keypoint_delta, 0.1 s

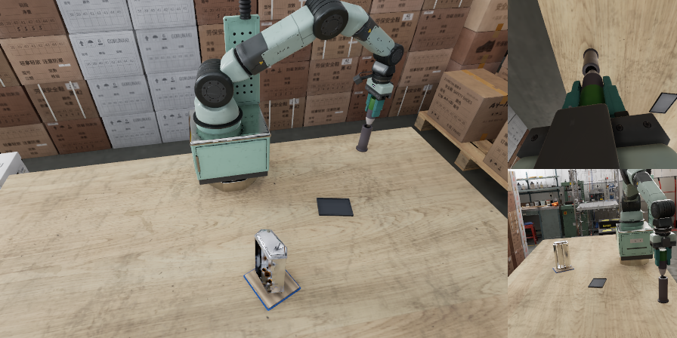R 448 616 1055, -1 100 -1, 27 -1 -96, 35. Camera 800, -1 65 76, 100 1 0

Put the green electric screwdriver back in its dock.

R500516500503500490497500510
